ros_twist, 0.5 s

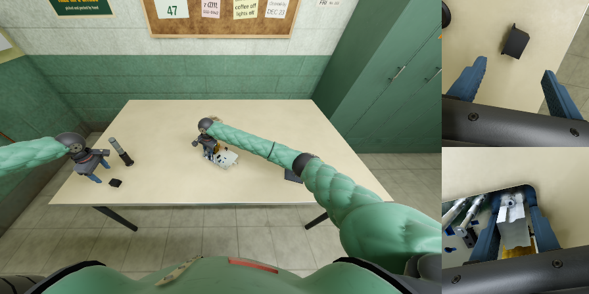R 734 73 24, 0 1 -100, 60 80 1, 37. L 530 568 109, 0 0 -100, -100 0 0, 70. Base. Head -1 47. Camera 141 5 723, 67 -1 -74, -1 -100 0

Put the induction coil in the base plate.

right_twist: {linear: {x: -0.003, y: -0.007, z: 0.059}, angular: {x: 0.00, y: 0.00, z: 0.00}}
right_gripper: {position: 0.037}
left_twist: {linear: {x: -0.005, y: -0.001, z: -0.027}, angular: {x: -0.08, y: -0.18, z: 0.67}}
left_gripper: {position: 0.060}
cmd_vel: {linear: {x: 0.000, y: 0.000}, angular: {z: 0.000}}
head: {pan: 0.00, tilt: 0.00}
